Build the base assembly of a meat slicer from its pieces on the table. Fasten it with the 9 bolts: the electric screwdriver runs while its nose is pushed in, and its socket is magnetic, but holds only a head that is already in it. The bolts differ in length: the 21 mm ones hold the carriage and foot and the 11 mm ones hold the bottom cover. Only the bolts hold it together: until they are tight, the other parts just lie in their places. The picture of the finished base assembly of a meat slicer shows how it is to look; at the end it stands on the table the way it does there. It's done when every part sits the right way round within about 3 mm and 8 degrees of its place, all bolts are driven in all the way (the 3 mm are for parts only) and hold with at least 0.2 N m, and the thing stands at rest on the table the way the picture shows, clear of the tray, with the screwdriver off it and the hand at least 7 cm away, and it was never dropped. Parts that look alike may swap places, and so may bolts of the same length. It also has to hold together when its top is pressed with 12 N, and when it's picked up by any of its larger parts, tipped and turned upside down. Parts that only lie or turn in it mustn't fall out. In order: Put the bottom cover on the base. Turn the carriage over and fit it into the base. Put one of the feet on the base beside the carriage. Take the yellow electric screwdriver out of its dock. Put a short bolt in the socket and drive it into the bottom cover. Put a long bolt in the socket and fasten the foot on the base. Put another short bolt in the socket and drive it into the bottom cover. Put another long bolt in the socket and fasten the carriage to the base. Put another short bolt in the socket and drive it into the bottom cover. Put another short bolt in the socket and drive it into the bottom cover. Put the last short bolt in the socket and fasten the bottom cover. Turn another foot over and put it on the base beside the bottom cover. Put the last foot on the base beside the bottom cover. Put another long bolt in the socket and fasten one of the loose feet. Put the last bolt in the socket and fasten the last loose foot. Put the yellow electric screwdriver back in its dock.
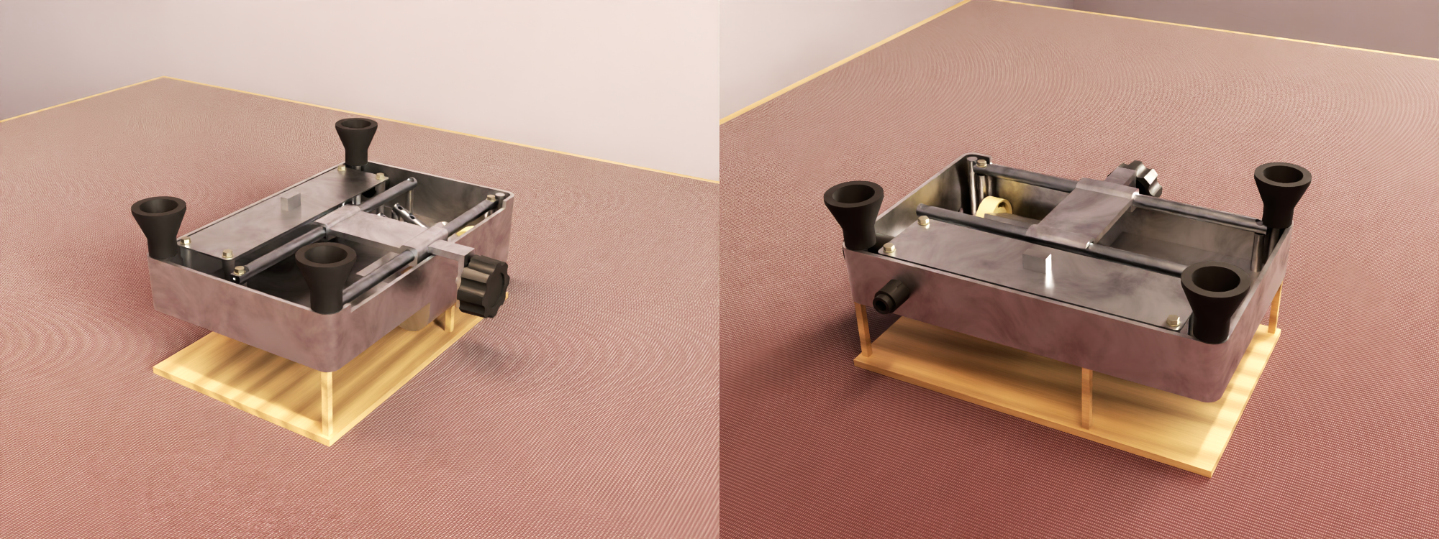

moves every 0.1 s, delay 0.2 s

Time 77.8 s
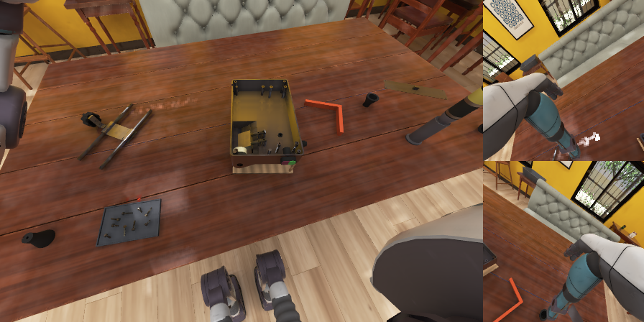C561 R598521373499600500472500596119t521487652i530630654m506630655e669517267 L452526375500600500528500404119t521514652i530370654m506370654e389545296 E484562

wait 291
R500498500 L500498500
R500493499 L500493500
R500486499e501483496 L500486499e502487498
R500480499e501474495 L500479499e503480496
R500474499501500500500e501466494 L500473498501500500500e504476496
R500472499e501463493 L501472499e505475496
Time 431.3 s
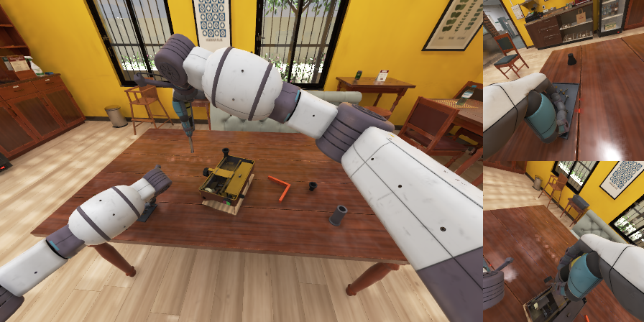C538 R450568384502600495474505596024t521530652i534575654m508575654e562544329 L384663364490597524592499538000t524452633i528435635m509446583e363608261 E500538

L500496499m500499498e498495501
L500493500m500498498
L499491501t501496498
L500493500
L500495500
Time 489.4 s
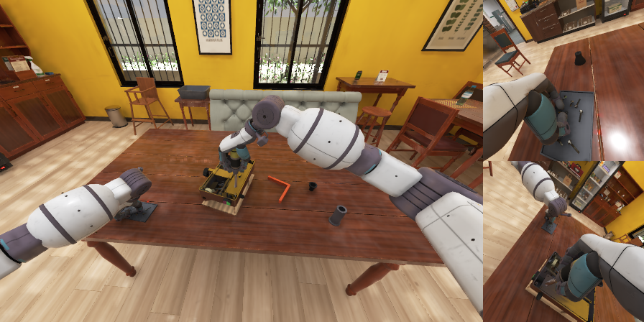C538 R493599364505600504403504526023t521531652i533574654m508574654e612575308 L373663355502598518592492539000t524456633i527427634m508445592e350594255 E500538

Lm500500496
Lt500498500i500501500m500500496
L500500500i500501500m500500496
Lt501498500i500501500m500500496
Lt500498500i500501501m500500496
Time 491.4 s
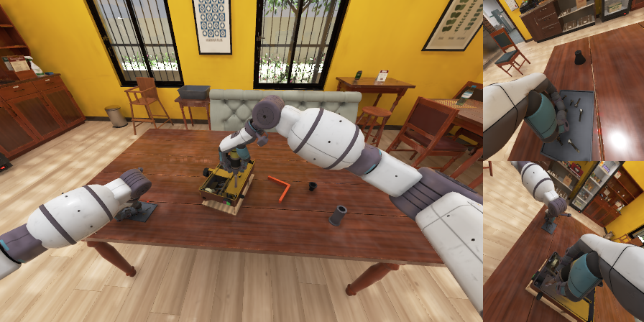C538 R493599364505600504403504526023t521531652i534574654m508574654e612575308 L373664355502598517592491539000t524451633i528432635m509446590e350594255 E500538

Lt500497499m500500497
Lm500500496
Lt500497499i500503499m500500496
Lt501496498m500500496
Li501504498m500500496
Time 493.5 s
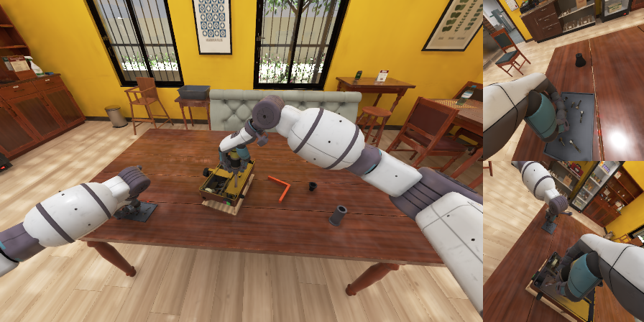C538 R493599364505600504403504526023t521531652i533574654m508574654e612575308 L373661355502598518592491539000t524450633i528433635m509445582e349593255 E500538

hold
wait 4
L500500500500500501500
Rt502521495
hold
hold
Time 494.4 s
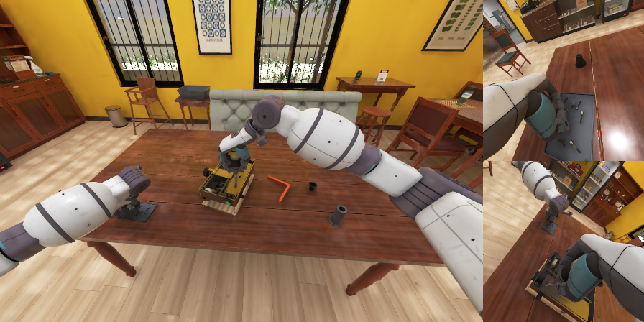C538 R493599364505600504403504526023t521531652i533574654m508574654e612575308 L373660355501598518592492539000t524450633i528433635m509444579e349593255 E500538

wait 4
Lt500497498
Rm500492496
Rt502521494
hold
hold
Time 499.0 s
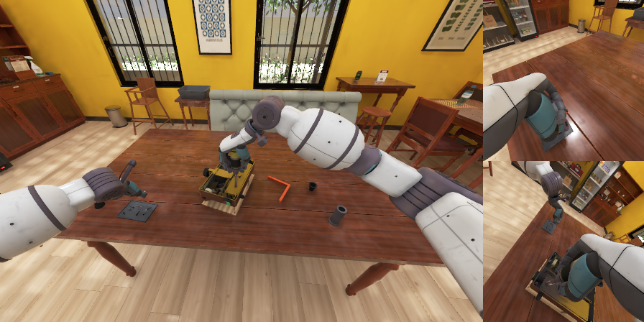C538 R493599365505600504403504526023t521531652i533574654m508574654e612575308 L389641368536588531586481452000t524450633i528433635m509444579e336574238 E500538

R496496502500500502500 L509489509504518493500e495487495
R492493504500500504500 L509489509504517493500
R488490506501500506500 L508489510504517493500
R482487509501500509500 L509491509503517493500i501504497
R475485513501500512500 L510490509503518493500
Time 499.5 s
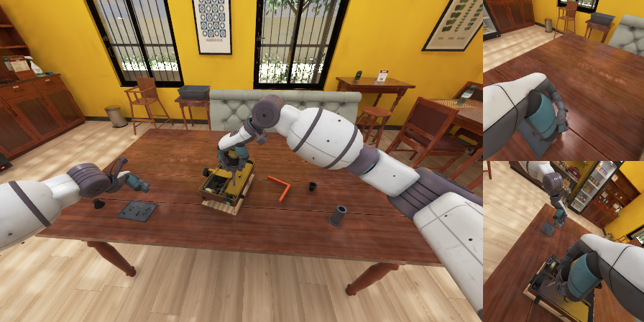C538 R490597366500600504403499526023t521531652i533574654m508574654e611576308 L394635372553582522564478427000t524450633i528433635m509444579e334569236 E500538

R471486515502500515500 L510490510502518493500
R469487515502500516500 L510491510502517493500t500498499i500503498
R468489513502500516500 L510490510501517493500m500501502
R467489513502500516500 L510490510501517493500
R465490512503500516500e480519501 L510490511500517492500i501504498
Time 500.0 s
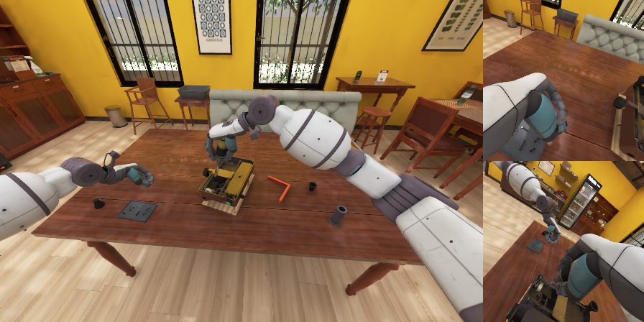C538 R474590373475597506407475525023t521531652i533574654m508574654e603583310 L400630376567574506536475410000t524450633i528433635m509444579e336571240 E500538

R464491511502500516500 L510490511500517492500t501497499m500500499
R464491510502500516500 L511491510500518493500e514515525
R465491510502500516500 L512490510499518493500
R467493509502500515500 L513489510499517493500
R469497508502501513500 L514490509498517494500m500499499
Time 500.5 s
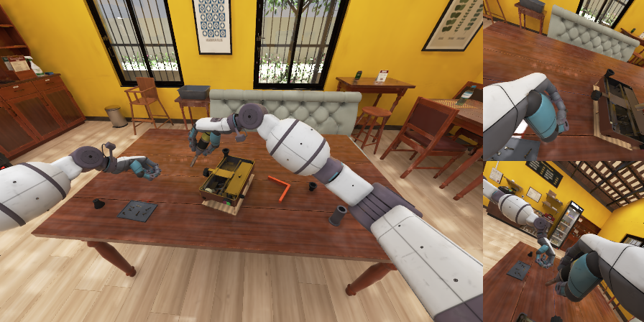C538 R457586379452587509416451524023t521531652i533574654m508574654e593591311 L406625380573566486506473404000t524450633i528433635m509445580e341577249 E500538

R472500506502501510500 L514490508498516495500
R477502504502500507500 L513488508498514495500
R483505502501500504500t502521494e487508499 L512488505499510496500
R488507500 L511489503499507498500i500504497
R493506499 L510491501499504499500
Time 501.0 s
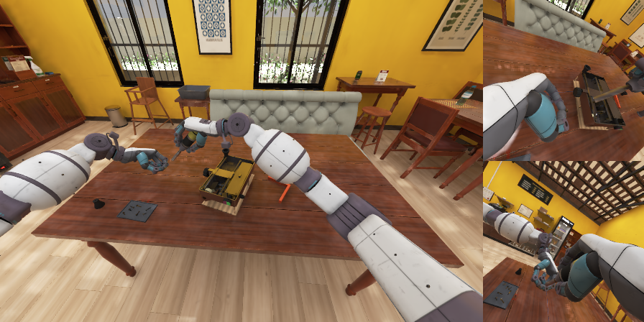C538 R442585382437577511426436523023t521531652i533574654m508574654e580600310 L412619384573558464477470407000t524450633i528433635m509444579e351584265 E500538

R496504500 L507494500
L504496500
hold
R500499499
hold
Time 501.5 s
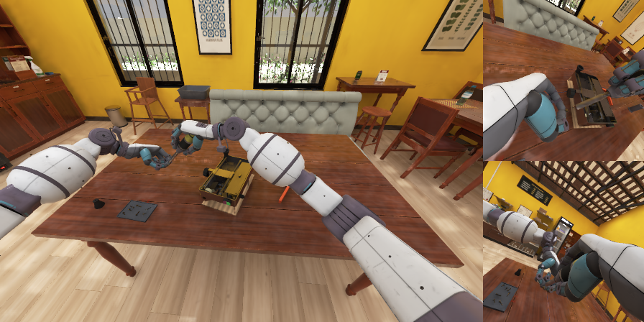C538 R439588383436576511427436523023t521531652i533574654m508574654e577602309 L416616384572557460472470409000t524450633i528433635m509444579e354584270 E500538

hold
hold
R500499500500500500500
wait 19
Li501505497
hold
hold
hold
hold
hold
hold
hold
hold
Rt501521495
hold
hold
Ri499489496
Rt502521494
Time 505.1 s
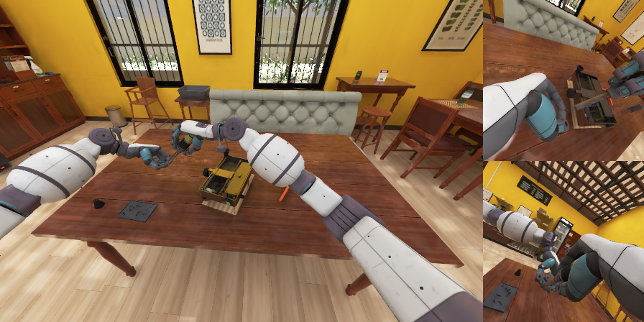C538 R438588383436576511427435523023t521530652i533574654m508574654e577602309 L416616384572557460472470409000t524450633i528433635m509444579e354584270 E500538

hold
hold
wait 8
R502501499500501502500
R503505498500502505500
R504511498500502507500
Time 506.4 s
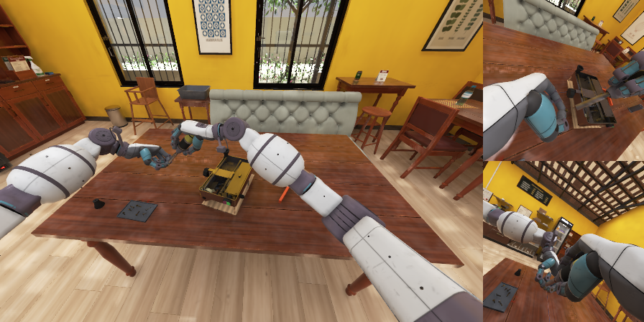C538 R439588383435575511428435523023t521531652i534574654m508574654e577603309 L416616384572557460472470409000t524450633i528433635m509444579e354584270 E500538

R504512498500503508500
R504513498500503508500
R504512498501503508500t503521495
R503511498501503507500
R502509499500503506500
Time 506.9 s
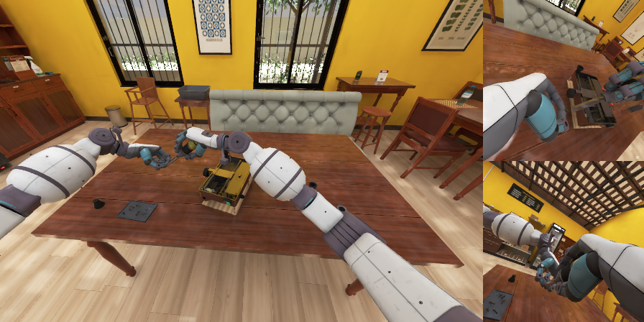C538 R440594382426566515439425526023t521530652i534574654m508574654e578615300 L416616384572557460473470409000t524450633i528433635m509444579e354584270 E500538

R499506500 L500499500
R497505500
R497502500t502521494e500499501
R498501500499501500500
R499499500
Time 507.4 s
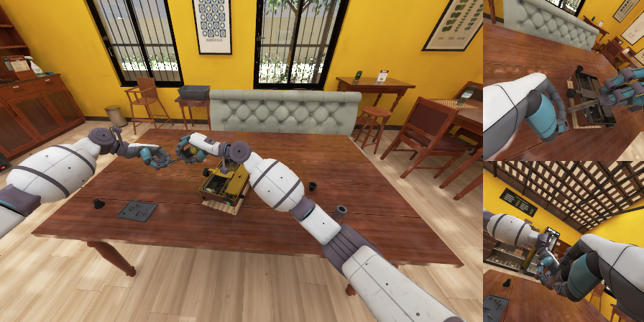C538 R440597382423561517444422528023t521530652i534574654m508574654e576620296 L416616385572557460473470409000t524450633i528433635m509444579e354584270 E500538

R498498500498501500500
R497496501497501498500 Lt500498499
R496494502495501496500 Lt500498500
R495493504492502494500 Lt500499500i501503498m500501501
R494493504490504492500m500493497 Lm500501503
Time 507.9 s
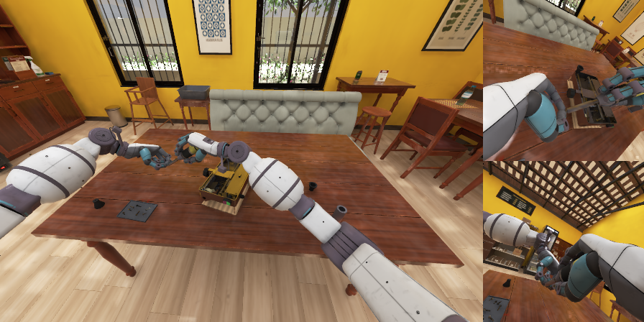C538 R439596382424563516444424532023t521530652i534574654m508574654e577618297 L416616385572556460473470409000t524450633i528433635m509444579e354584270 E500538

R495493504491504492500e502477517
R497494503494502494500 Li500504498
R500496501501498496500
R501498499507493498500 Lt500498499
Lt500497499i501504497m500500499
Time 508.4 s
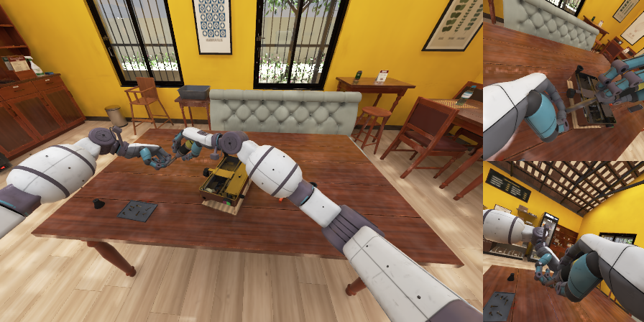C538 R436594384432573510437435542023t521531652i534574654m509574654e577608306 L416616384572556460472470409000t524450633i528433635m509445582e354584270 E500538

R501499500500499500500 Li501503498m500501500
R501499500498502500500t503521495 Lm500500501
Lt500498500
Lt500498499
Lt500497499i500504497
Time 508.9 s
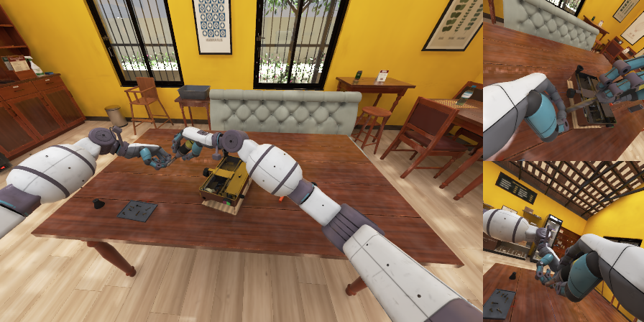C538 R437594384432572510435434538023t521530652i534574654m509574654e577608306 L416616384572557460472470409000t524450633i528433635m509445582e354584270 E500538

R500499500499500499500 Li500505497m500500499
Lt500496499i501505497m500500498
Ri497489496 Lm500500497
R501499499
hold
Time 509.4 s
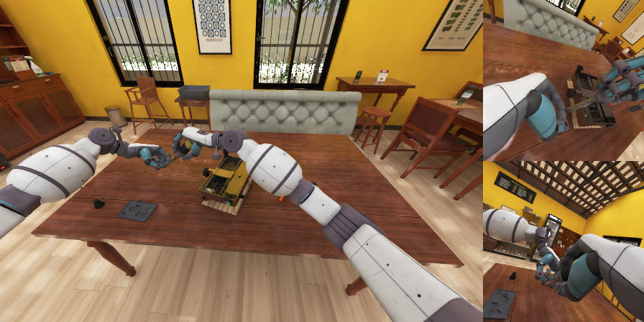C538 R437594384432573510435434539023t521531652i534574654m509574654e577607306 L416616384572557460472470409000t524450633i528433635m509445580e354584270 E500538

hold
Lt500497498m500499499
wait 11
R501498500
hold
R502498500
hold
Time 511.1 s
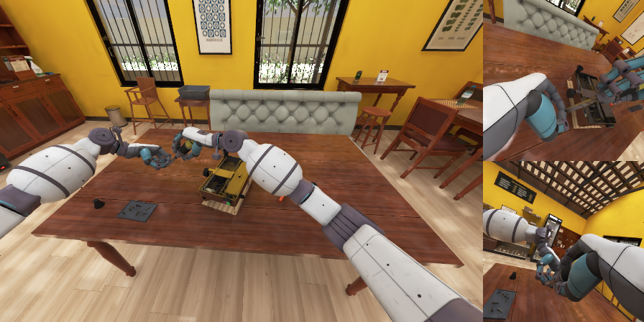C538 R437594384432573510435434539023t521531652i533574654m509574654e577607306 L416615384572557460472470409000t524450633i528433635m509444578e354584270 E500538

hold
hold
Rt502521494
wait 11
Ri499489496
hold
hold
hold
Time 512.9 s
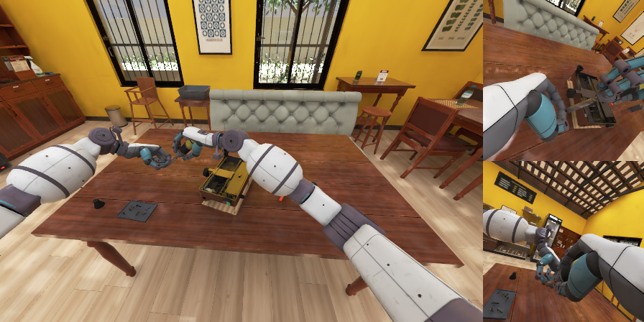C538 R437594384432573510435434539023t521531652i533574654m509574654e577607306 L416616384572557460472470409000t524450633i528433635m509444578e354584270 E500538

hold
hold
hold
hold
Lt501496498
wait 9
R500499499
L500500499t500498499i500503498
R499499499 Lt500499500i500501500
R499500500i498489496 Lt500501500i500499500
hold
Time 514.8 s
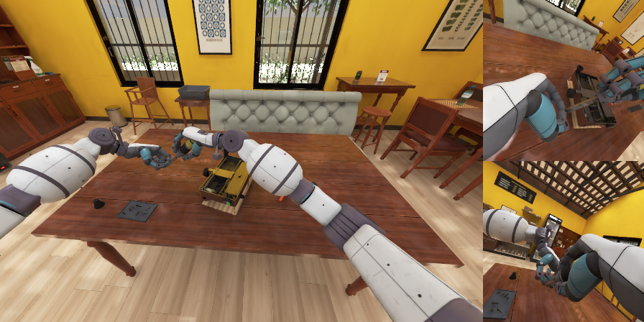C538 R437594384432573510435434539023t521531652i534574654m509574654e577607306 L416616384572557460472470409000t524450633i528433635m509444578e354584270 E500538

Lt500502500i500498500
Lt500502500
L500500500t500505500i499496500m500500501
R501498499 L499500500t500508500i499493500m500501506
R504496500 L497500501500501500500i499493500m500502509
